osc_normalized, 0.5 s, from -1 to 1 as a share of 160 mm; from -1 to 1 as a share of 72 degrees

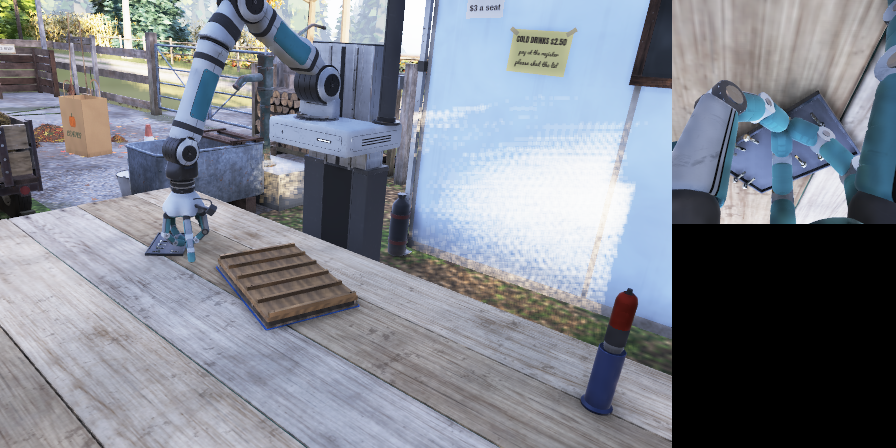R 550 0 779, 0 0 -100, 72 -69 0, 2, tips 0 -8 132, 102 -33 138, 7 9 134, -7 6 133, -102 -33 138. Base. Camera 1206 1059 1293, -72 -60 -34, -65 75 5

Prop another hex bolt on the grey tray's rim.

[0.010, 0.018, -0.069, 0.000, 0.000, 0.000, 1.00, 0.000, 0.000, 0.000, 0.000, 0.000, 0.000, 0.000, 0.000, 0.000, 0.000, 0.000, 0.000, 0.000, 0.000, 0.000, 0.000, 0.000, 0.000]
